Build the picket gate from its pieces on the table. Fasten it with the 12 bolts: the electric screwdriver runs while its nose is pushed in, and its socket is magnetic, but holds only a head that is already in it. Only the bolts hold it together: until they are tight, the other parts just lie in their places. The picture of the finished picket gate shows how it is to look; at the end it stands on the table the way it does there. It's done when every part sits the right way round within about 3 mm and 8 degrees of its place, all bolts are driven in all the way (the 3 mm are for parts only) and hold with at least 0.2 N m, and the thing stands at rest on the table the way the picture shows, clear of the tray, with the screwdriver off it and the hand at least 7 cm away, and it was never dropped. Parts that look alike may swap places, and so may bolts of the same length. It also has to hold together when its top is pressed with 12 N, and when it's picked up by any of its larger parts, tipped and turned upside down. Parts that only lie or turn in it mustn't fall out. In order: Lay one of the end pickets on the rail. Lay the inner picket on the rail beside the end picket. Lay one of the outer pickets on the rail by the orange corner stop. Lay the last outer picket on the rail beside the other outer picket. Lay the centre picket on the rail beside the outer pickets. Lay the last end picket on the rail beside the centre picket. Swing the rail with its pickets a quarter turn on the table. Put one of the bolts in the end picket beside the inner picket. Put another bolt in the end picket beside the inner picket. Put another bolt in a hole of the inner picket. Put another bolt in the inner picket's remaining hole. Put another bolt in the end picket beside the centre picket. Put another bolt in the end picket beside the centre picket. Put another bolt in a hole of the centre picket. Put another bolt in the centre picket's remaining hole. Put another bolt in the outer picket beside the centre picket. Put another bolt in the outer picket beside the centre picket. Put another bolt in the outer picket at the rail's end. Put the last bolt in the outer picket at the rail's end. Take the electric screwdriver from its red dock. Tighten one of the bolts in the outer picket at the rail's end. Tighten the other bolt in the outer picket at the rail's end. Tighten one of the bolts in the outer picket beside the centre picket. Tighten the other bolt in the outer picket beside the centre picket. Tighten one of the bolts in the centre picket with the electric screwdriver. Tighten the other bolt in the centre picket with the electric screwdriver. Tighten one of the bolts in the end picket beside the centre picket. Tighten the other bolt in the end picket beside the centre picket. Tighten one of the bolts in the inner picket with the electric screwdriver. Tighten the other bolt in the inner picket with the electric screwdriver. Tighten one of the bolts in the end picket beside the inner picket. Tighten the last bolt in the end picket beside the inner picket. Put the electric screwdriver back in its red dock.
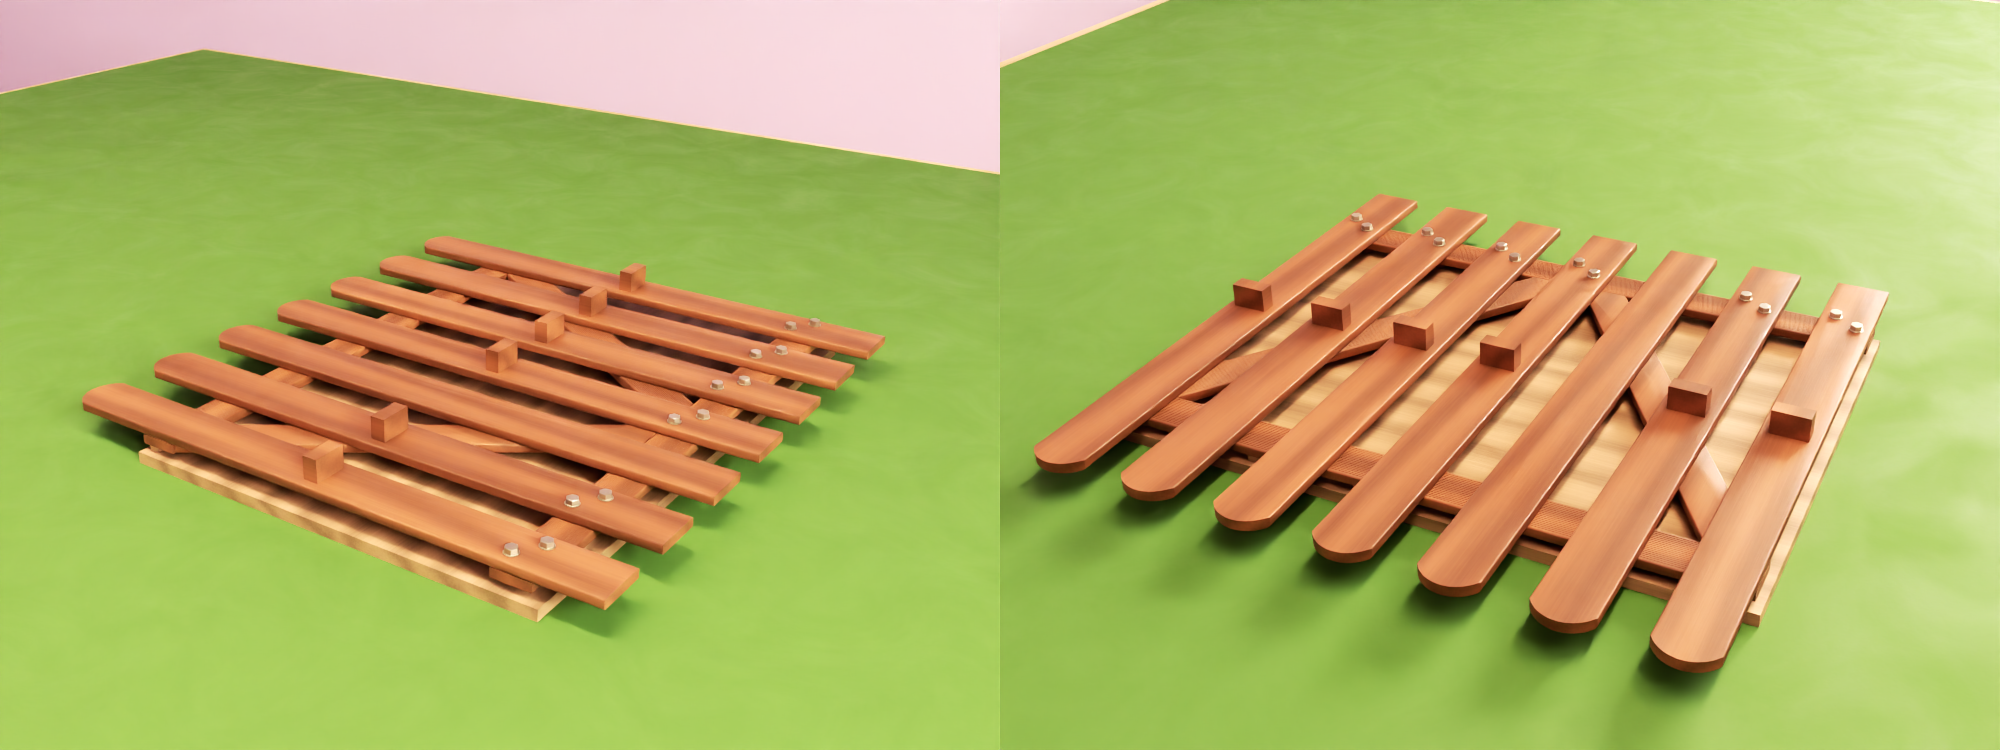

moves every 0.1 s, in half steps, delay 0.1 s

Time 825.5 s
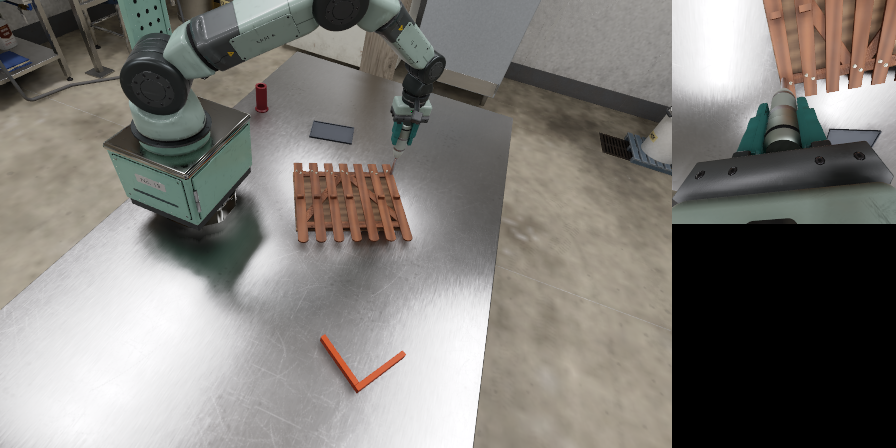C549 R567658469500600502401501489033e507556432

hold
hold
hold
hold
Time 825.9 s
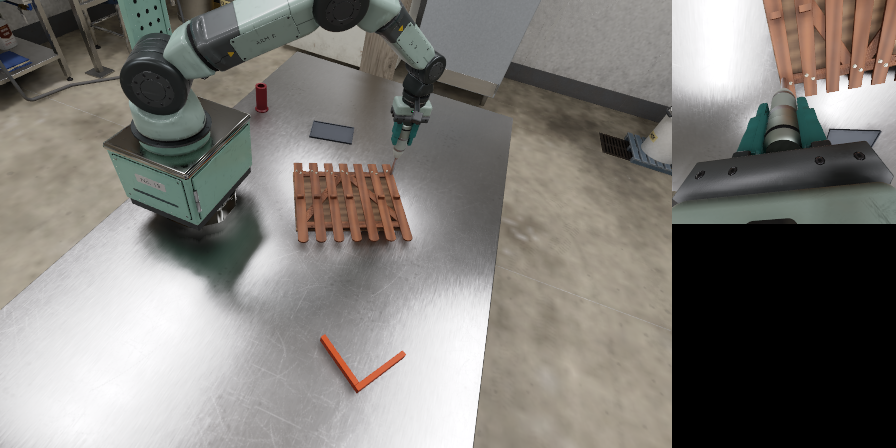C549 R567658469500600502401500489033e508556432

hold
hold
hold
hold
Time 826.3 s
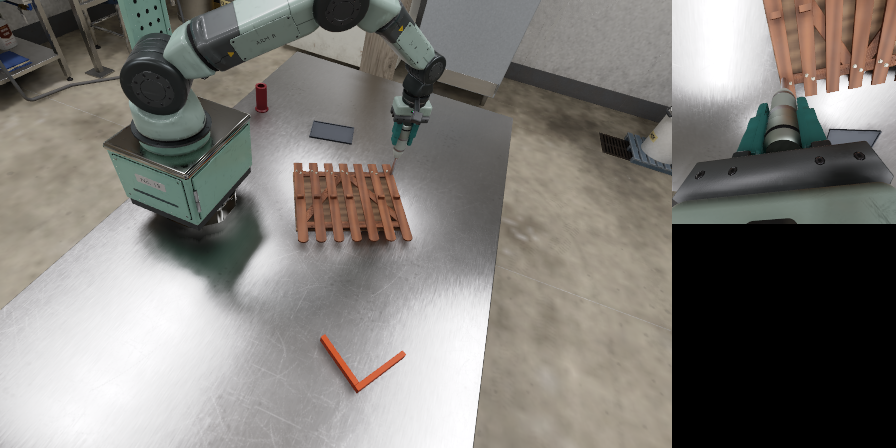C549 R567658469500600502401500489033e508556432

hold
R498512498
hold
hold
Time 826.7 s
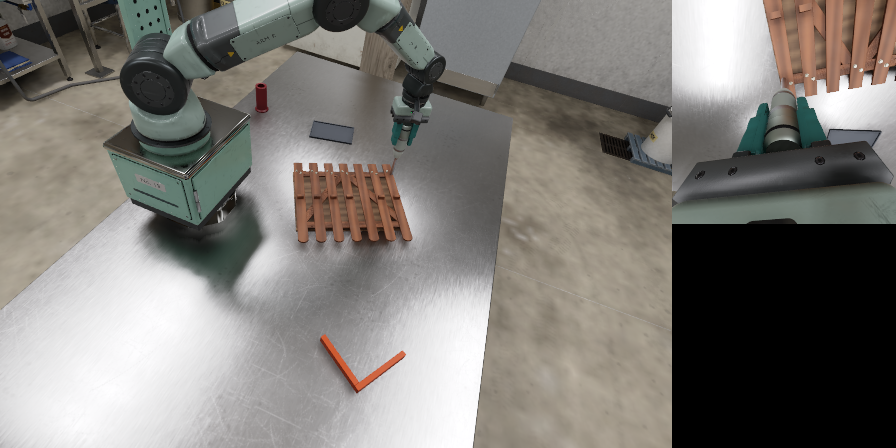C549 R567658469500600502401501489033e508556432

hold
hold
hold
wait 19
R500506500
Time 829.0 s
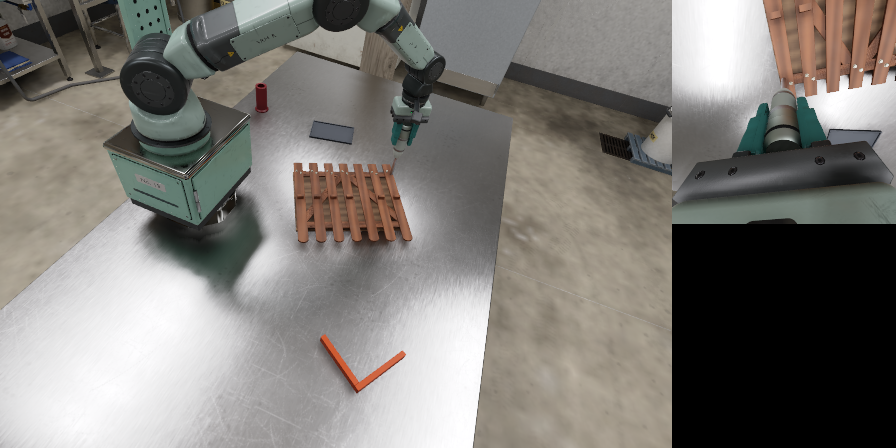C549 R567658469500600502401501489033e507556432

R502502500
R501500494504500502500
R503502488510500501500
R504504480516500500500
